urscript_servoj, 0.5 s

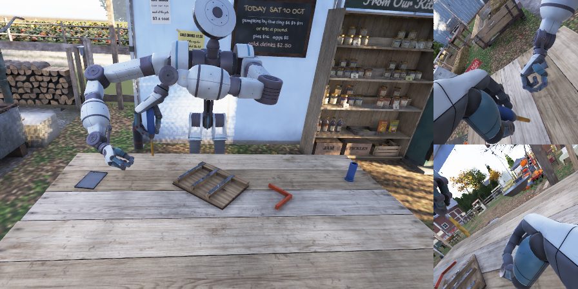R joints 6 79 -22 101 9 31 126, 552 -399 113, 10 93 -35, 99 -10 1, 0, tips 24 50 133, 28 66 135, 9 55 83. L joints 106 6 -83 97 69 -69 11, 607 -299 309, 16 14 -98, -22 97 11, 21, tips 21 -31 153, 34 -74 154, 8 -72 154. Torso joints 488. Base. Camera 1658 -118 750, -90 10 -43, 9 100 5
servoj([0.1107, 1.3792, -0.3814, 1.7584, 0.1487, 0.5374, 2.1959]) # right
rq_move(255) # right
set_thumb([0.024, 0.050, 0.133]) # right
set_index([0.028, 0.066, 0.135]) # right
set_middle([0.009, 0.055, 0.083]) # right
servoj([1.8567, 0.1014, -1.4517, 1.6897, 1.2040, -1.1991, 0.1922]) # left
rq_move(209) # left
set_thumb([0.021, -0.031, 0.153]) # left
set_index([0.034, -0.074, 0.154]) # left
set_middle([0.008, -0.072, 0.154]) # left
set_torso([0.488])
set_base([0.000, 0.000, 0.0000])

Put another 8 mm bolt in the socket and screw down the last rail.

servoj([0.2814, 1.2385, -0.4887, 1.8215, 0.1983, 0.4315, 2.4217]) # right
set_thumb([0.025, 0.052, 0.132]) # right
set_index([0.028, 0.064, 0.134]) # right
set_middle([0.008, 0.055, 0.083]) # right
servoj([1.8581, 0.1018, -1.4502, 1.6923, 1.2047, -1.2003, 0.1940]) # left
rq_move(241) # left
set_thumb([0.023, -0.057, 0.145]) # left
set_index([0.031, -0.061, 0.149]) # left
set_middle([0.008, -0.062, 0.150]) # left
set_base([0.000, 0.000, -0.0001])
